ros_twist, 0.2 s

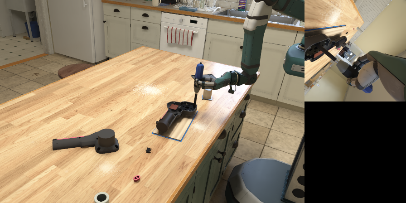R 459 372 180, 99 17 -1, -16 99 2, 26, tips 16 24 124, 24 65 125, 7 65 125. Base. Camera 85 1429 653, 44 -76 -47, -85 -52 4

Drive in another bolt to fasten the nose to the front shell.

twist: {linear: {x: 0.000, y: -0.005, z: -0.009}, angular: {x: 0.00, y: 0.00, z: 0.00}}
gripper: {position: 0.011}
thumb: {thumb_x: 0.000, thumb_y: 0.000, thumb_z: 0.000}
index: {index_x: 0.000, index_y: 0.000, index_z: 0.000}
middle: {middle_x: 0.000, middle_y: 0.000, middle_z: 0.000}
cmd_vel: {linear: {x: 0.000, y: 0.000}, angular: {z: 0.00}}
